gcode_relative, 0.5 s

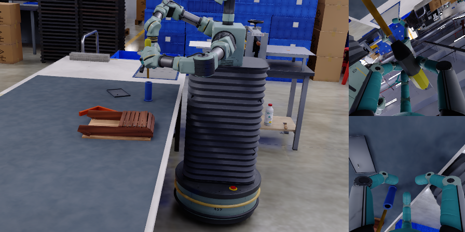R 442 35 148, -1 0 -100, -100 1 1, 40, tips 0 -28 132, 24 14 133, -24 14 132. L 436 203 271, 17 -98 -2, 98 17 -1, 26, tips 0 30 147, 8 -13 142, -11 -13 141. Base. Camera 177 2300 652, 5 -94 -33, -100 -7 5

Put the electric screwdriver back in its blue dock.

T1 G91 G1 X0.0 Y0.0 Z0.0 A0.0 B0.0 C0.0 S39.6
T2 G91 G1 X-2.7 Y0.0 Z-9.4 A1.9 B0.3 C0.0 S11.0
